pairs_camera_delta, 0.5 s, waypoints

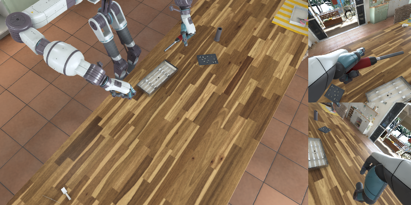R -170 -30 1400, 0 51 86, 100 7 -4, 17, tips 25 32 133, 26 85 135, 9 55 93. L 171 -382 1566, -30 60 74, -71 -66 24, 0, tips 83 -118 98, 32 -40 87, 8 -40 77. Base. Camera 1469, 0 -51 -86

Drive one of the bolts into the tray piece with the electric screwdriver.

R: position x=+0 y=-1 z=-1 rotation rx=-0.1 ry=+0.0 rz=+0.0 thumb thumb_x=+0 thumb_y=+0 thumb_z=+0 index index_x=+0 index_y=+0 index_z=+0 middle middle_x=+0 middle_y=-1 middle_z=+0 | L: position x=+119 y=-153 z=+58 rotation rx=+8.5 ry=-10.8 rz=-29.3 thumb thumb_x=+0 thumb_y=+1 thumb_z=+1 index index_x=+0 index_y=-2 index_z=-8 middle middle_x=-1 middle_y=-7 middle_z=-7 | base forward=+0 left=+0 turn_left=+0.0
